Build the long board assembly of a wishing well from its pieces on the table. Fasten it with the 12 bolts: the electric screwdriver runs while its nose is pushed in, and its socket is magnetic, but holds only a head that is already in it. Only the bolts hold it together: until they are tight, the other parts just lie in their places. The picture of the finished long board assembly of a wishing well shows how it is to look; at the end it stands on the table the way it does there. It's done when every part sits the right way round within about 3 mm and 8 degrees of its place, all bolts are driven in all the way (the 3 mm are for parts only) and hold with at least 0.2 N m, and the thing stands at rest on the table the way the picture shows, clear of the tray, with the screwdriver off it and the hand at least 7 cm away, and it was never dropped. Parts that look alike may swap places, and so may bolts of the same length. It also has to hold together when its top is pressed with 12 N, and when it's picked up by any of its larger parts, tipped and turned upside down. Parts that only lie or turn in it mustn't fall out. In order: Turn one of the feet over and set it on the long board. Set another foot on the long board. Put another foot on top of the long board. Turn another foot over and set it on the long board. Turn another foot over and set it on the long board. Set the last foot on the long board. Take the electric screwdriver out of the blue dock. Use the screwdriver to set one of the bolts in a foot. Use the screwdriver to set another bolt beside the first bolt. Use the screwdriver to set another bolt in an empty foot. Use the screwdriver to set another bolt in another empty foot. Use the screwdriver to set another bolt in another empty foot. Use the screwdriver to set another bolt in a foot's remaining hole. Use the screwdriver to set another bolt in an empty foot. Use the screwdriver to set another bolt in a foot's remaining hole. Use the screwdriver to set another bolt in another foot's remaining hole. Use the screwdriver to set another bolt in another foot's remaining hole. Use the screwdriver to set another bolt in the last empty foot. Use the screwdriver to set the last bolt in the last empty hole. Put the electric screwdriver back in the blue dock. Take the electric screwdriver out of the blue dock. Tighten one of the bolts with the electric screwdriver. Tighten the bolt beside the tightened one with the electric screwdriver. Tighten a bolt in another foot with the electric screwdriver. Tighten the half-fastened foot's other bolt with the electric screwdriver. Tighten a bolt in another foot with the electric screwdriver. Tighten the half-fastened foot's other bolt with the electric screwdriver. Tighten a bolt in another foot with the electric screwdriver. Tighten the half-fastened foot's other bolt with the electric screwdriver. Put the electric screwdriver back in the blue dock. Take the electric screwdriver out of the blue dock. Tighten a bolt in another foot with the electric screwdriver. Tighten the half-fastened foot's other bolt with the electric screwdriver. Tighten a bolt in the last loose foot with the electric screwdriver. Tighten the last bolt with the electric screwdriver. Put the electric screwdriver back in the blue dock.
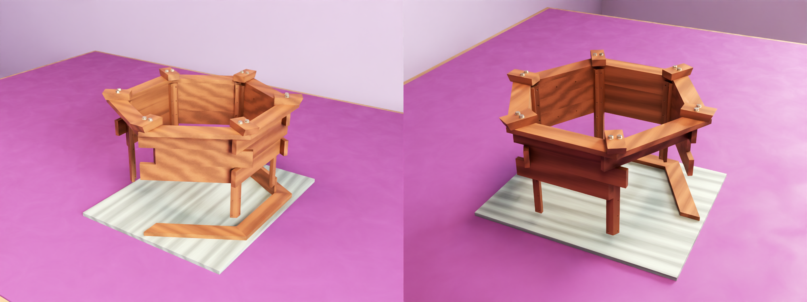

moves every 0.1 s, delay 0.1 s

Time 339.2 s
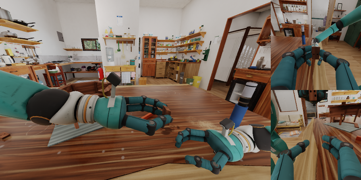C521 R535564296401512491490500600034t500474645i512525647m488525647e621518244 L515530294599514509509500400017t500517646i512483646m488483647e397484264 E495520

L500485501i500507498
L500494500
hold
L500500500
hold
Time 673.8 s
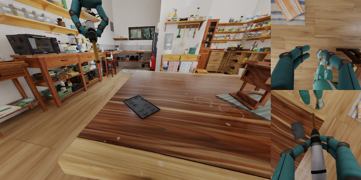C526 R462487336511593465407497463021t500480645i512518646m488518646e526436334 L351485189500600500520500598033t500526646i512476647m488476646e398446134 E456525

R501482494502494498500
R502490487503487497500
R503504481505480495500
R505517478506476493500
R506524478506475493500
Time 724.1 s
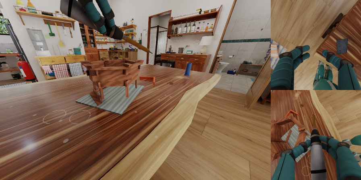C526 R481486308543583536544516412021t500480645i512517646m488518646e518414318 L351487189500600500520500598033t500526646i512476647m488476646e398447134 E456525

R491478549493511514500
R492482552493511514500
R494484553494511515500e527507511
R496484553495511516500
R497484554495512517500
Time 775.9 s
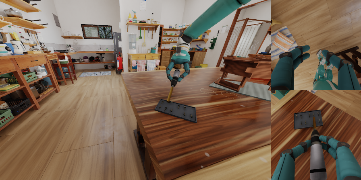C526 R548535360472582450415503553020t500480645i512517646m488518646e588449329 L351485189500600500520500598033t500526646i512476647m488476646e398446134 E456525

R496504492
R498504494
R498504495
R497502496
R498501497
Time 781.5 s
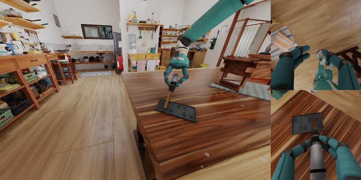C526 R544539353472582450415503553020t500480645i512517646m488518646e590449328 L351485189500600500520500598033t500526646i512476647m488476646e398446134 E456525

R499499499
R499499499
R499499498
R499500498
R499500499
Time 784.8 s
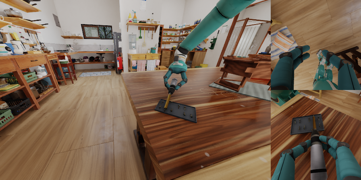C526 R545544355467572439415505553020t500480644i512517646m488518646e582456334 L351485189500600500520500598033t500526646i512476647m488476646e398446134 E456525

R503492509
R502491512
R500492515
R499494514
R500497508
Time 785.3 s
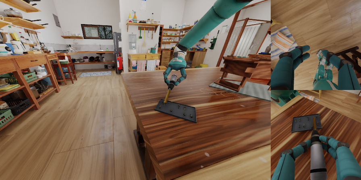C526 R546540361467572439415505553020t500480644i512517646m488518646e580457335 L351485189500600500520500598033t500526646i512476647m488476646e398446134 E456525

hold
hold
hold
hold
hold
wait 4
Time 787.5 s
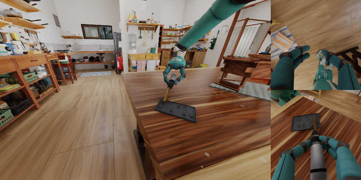C526 R546540362467572439415505553020t500480644i512517646m488518646e578458335 L351485189500600500520500598033t500526646i512476647m488476646e398446134 E456525

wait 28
Rt500524489
hold
hold
hold
hold
hold
hold
hold
hold
hold
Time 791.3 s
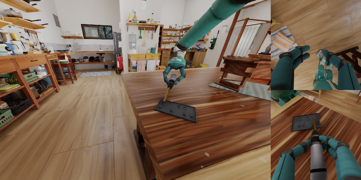C526 R546540362467572439415505553020t500480644i512517646m488518646e578458335 L351485189500600500520500598033t500526646i512476647m488476646e398446134 E456525

hold
hold
hold
hold
hold
hold
hold
hold
hold
hold
Rm500478491
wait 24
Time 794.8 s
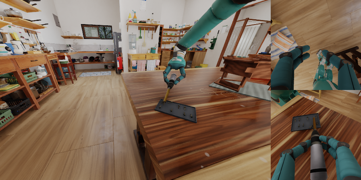C526 R546540362467572439415505553020t500480644i512517646m488518646e578458335 L351485189500600500520500598033t500526646i512476647m488476646e398446134 E456525

hold
hold
hold
hold
hold
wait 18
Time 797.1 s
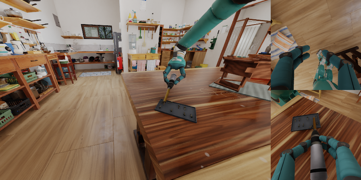C526 R546540362467572439415505553020t500480644i512517646m488518646e578458335 L351485189500600500520500598033t500526646i512476647m488476646e398446134 E456525

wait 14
Rm500478490
hold
hold
hold
hold
hold
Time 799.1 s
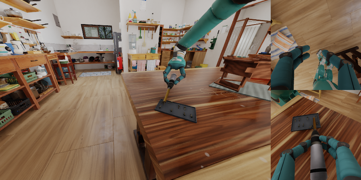C526 R546540362467572439415505553020t500480644i512517646m488518646e578458335 L351485189500600500520500598033t500526646i512476647m488476646e398446134 E456525

hold
hold
hold
hold
hold
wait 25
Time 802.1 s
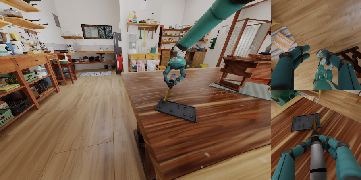C526 R546540362467572439415505553020t500480644i512517646m488518646e578458335 L351485189500600500520500598033t500526646i512476647m488476646e398446134 E456525

hold
hold
hold
hold
hold
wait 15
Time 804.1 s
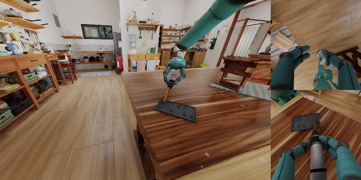C526 R546540362467572439415505553020t500480644i512517646m488518646e578458335 L351485189500600500520500598033t500526646i512476647m488476646e398446134 E456525

hold
hold
hold
hold
hold
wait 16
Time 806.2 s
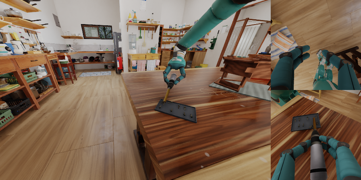C526 R546540362467572439415505553020t500480644i512517646m488518646e578458335 L351485189500600500520500598033t500526646i512476647m488476646e398446134 E456525

hold
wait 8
R500497500
R500488500
R500477500
R500465500
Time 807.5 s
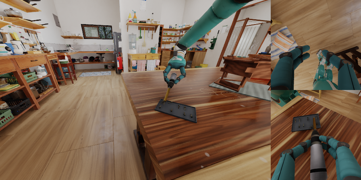C526 R546538362467572439415506553020t500480644i512517646m488518646e579457335 L351485189500600500520500598033t500526646i512476647m488476646e398446134 E456525

R501457500
R501452500
R500451500
R500452500
R500454501
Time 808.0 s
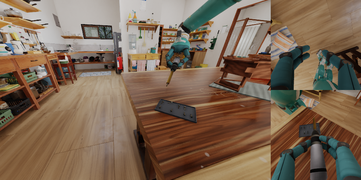C526 R546515362467572439415505553020t500480644i512517646m488518646e586448330 L351485189500600500520500598033t500526646i512476647m488476646e398446134 E456525

R500460500
R500466499
R500472500
R500478500
R500488500
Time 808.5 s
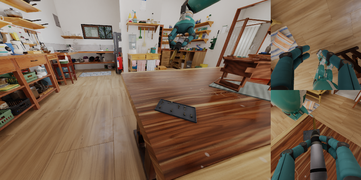C526 R546495362467572439415505553020t500480644i512517646m488518646e589444327 L351485189500600500520500598033t500526646i512476647m488476646e398446134 E456525

hold
hold
hold
hold
B500500499
B500497492
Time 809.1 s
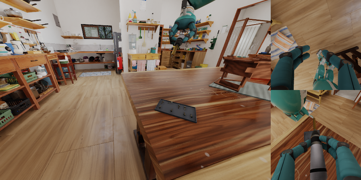C526 R546492362467572439415505553020t500480644i512517646m488518646e589444327 L351485189500600500520500598033t500526646i512476647m488476646e398446134 E456525

B501491480
B501485465
B501480452
B500475441
B500472434
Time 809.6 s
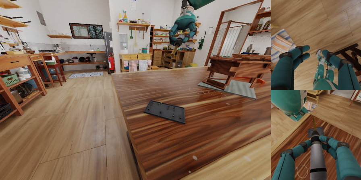C526 R546492362467572439415506553020t500480644i512517646m488518646e589444327 L351485189501600500520500598033t500526646i512476647m488476646e398446134 E456525

B500470428
B501470427
B501471430
B500473434
B500477442
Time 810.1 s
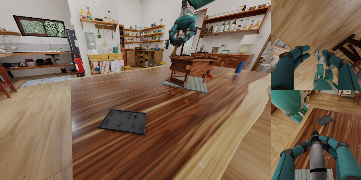C526 R546492362467572439415505553020t500480644i512517646m488518646e589444327 L351485189501600500520500598033t500526646i512476647m488476646e398446134 E456525

B501481453
B501486465
B500492481
hold
R499498498
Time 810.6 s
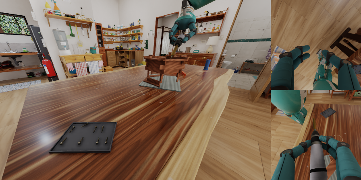C526 R546492362467572439415505553020t500480644i512517646m488518646e589444327 L351485189500600500520500598033t500526646i512476647m488476646e398446134 E456525

hold
Rt500524490
hold
hold
hold
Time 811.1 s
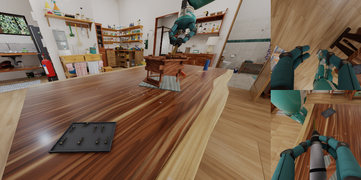C526 R546492362467572439415505553020t500480645i512516646m488518646e589444327 L351485189500600500520500598033t500526646i512476647m488476646e398446134 E456525

hold
Rt500525489
hold
hold
hold
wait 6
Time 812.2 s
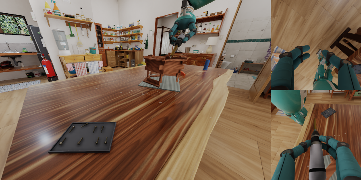C526 R546492362467572439415505553020t500480645i512516646m488518646e589444327 L351485189500600500520500598033t500526646i512476647m488476646e398446134 E456525

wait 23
Rt500525488
hold
hold
hold
hold
hold
hold
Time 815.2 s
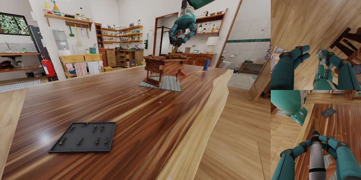C526 R546492362467572439415505553020t500480645i512516646m488518646e589444327 L351485189500600500520500598033t500526646i512476647m488476646e398446134 E456525

Rm500479491
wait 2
R500497500
R499488502502500499500
R496477504505499497500
R491467509512498494500i500483493
R485463515518496491500
R480465519522495489500
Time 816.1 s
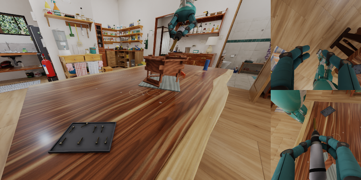C526 R544483365471579446415504552020t500480645i512516646m488518646e588442327 L351485189500600500520500598033t500526646i512476647m488476646e398446134 E456525

R476470522525493488500
R475475523525492489500
R474477523525490491500
R475481523524488492500
R475484523524486493500
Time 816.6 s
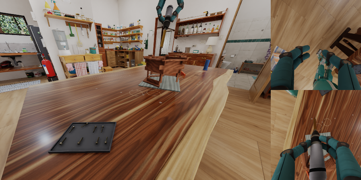C526 R533468377493599484409500541020t500480645i512516646m488518646e579437330 L351485189500600500520500598033t500526646i512476647m488476646e398446134 E456525

R478489525523484495500
R480491527522482497500e494494500
R483494529520480498500
R487496531517479499500
R491499531513479501500
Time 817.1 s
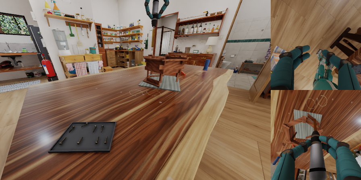C526 R521462392499597525401497510020t500480645i512516646m488518646e573434331 L351485189500600500520500598033t500526646i512476647m488476646e398446134 E456525

R494502529510480502500
R497506524508482502500
R498511518505486501500
R499513510503492501500
R500513504
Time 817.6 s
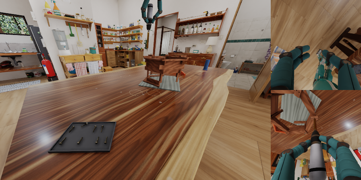C526 R517464406486591539403496475020t500480645i512516646m488518646e573436332 L351485189500600500520500598033t500526646i512476647m488476646e398446134 E456525

R501508501
R500502500
hold
hold
hold
hold
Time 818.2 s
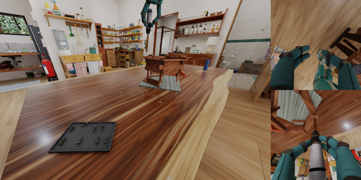C526 R517468408484590540404495473020t500480645i512516646m488518646e575437332 L351485189500600500520500598033t500526646i512476647m488476646e398446134 E456525

hold
hold
hold
hold
hold
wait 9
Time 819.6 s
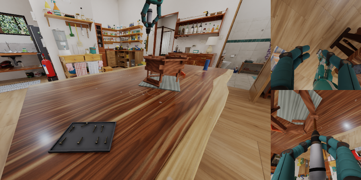C526 R517468408484590540404495473020t500480645i512516646m488518646e575437332 L351485189500600500520500598033t500526646i512476647m488476646e398446134 E456525

hold
hold
hold
hold
hold
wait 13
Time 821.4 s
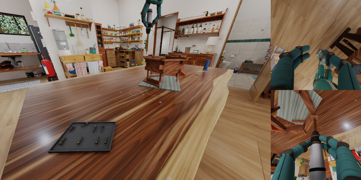C526 R517468408484590540404495473020t500480645i512516646m488518646e575437332 L351485189500600500520500598033t500526646i512476647m488476646e398446134 E456525

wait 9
Rt500526488
hold
hold
hold
hold
Rm500479492
hold
hold
Rt500525488m500478491
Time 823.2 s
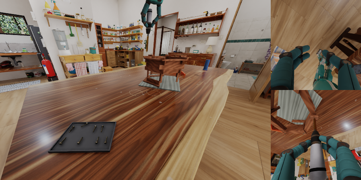C526 R517468408484590540404495473020t500481645i512517646m488518646e575437332 L351485189500600500520500598033t500526646i512476647m488476646e398446134 E456525

hold
hold
hold
hold
hold
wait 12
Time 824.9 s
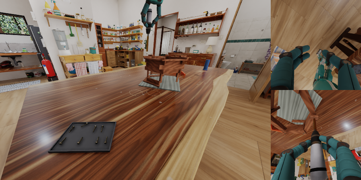C526 R517468408484590540404495473020t500481645i512517646m488518646e575437332 L351485189500600500520500598033t500526646i512476647m488476646e398446134 E456525

hold
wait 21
R501500499
R501501499
R501502499
hold
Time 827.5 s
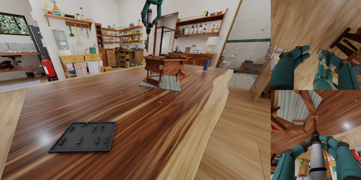C526 R517468408484590540404495473020t500481645i512517646m488518646e575437332 L351485189500600500520500598033t500526646i512476647m488476646e398446134 E456525

hold
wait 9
Rm500478490
hold
hold
hold
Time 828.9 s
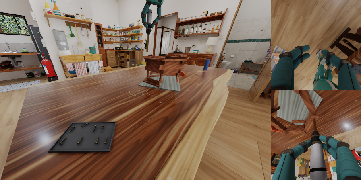C526 R517469407484590540404495473020t500481645i512517646m488518646e575437332 L351485189500600500520500598033t500526646i512476647m488476646e398446134 E456525

hold
hold
hold
hold
hold
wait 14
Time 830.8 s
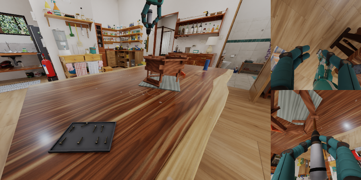C526 R517469407484590540404495473020t500481645i512517646m488518646e575437332 L351485189500600500520500598033t500526646i512476647m488476646e398446134 E456525

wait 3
R500500499
hold
R501501499
R501502499
R501503499
R500503499i500483494
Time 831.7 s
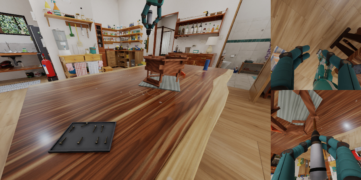C526 R517470407484590540404495473020t500481645i512517646m488518646e576438332 L351485189500600500520500598033t500526646i512476647m488476646e398446134 E456525

R500502499
R500502500
R500503500i500483493
R499504499
R499505499
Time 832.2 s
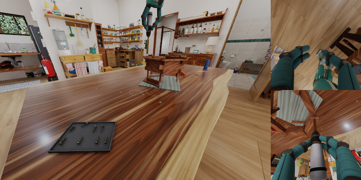C526 R517472407484590540404495473020t500481645i512517646m488518646e577438332 L351485189500600500520500598033t500526646i512476647m488476646e398446134 E456525

R500505500
R501504500
R501504500
hold
R500505501
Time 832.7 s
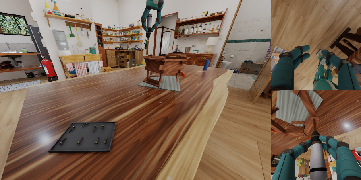C526 R517473407484590540404495473020t500481645i512517646m488518646e577439332 L351485189500600500520500598033t500526646i512476647m488476646e398446134 E456525

R500505501
R501505501
hold
hold
R500504500
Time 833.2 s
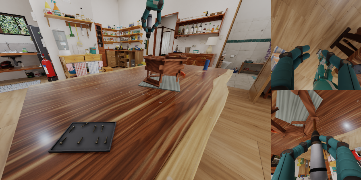C526 R517474407484590540404495473020t500481645i512517646m488518646e577439332 L351485189500600500520500598033t500526646i512476647m488476646e398446134 E456525

hold
hold
hold
hold
hold
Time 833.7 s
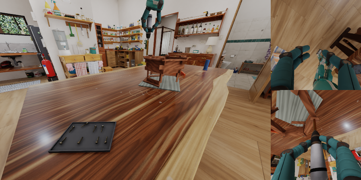C526 R517474407484590540404495473020t500481645i512517646m488518646e577439332 L351485189500600500520500598033t500526646i512476647m488476646e398446134 E456525

hold
hold
hold
hold
hold
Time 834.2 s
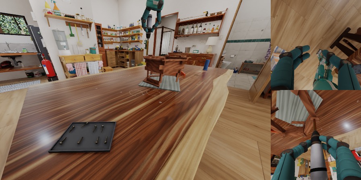C526 R517474407484590540404495473020t500481645i512517646m488518646e577439332 L351485189500600500520500598033t500526646i512476647m488476646e398446134 E456525

hold
R500504501
hold
hold
R501504501
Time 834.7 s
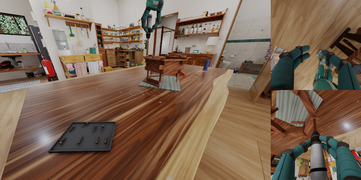C526 R517474407484590540404495473020t500481645i512517646m488518646e577439332 L351485189500600500520500598033t500526646i512476647m488476646e398446134 E456525

hold
hold
R500504501
hold
hold
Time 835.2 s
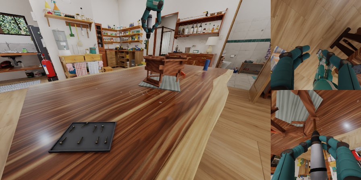C526 R517474407484590540404495473020t500481645i512517646m488518646e577439332 L351485189500600500520500598033t500526646i512476647m488476646e398446134 E456525

hold
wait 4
Rm500479491
Rt500519492i500488495m500483494
R501502500t500514495i500491497m500486496
R501502500499500504500t500511496i500493498m500489496
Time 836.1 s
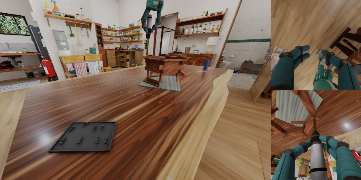C526 R517474407484590540404495473020t500481645i512517646m488519646e577439332 L351485189500600500520500598033t500526646i512476647m488476646e398446134 E456525

R502503500499500511500t500509497i500494498m500490497
R503504500501500516500t500508498i500496499m500491497
R502503500503501518500t500506498m500491497
R501503499506502514500t500505499m500491497
R500503499509503508500t500503499
